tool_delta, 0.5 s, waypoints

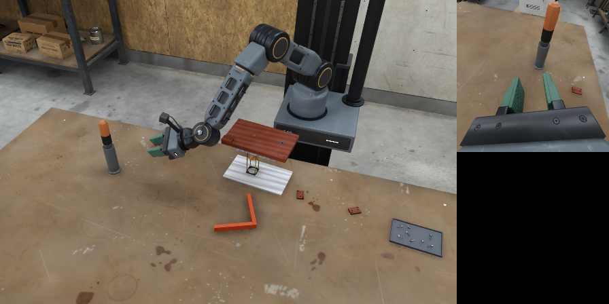R -239 816 985, -91 38 14, 4 -26 96, 35. Base. Camera 979, 0 65 76, 100 0 0

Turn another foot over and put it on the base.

R427413362497451448500 B500500500
